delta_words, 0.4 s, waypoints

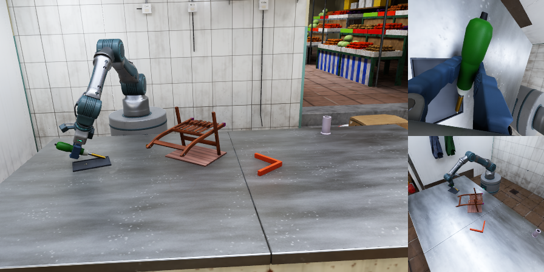R -552 481 1282, -47 81 35, -9 -44 89, 25. Base. Camera 534, -1 32 95, 100 3 0

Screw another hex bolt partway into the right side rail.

R right 2 near 10 tipnear 2 ccw 6 close 25 B500500500
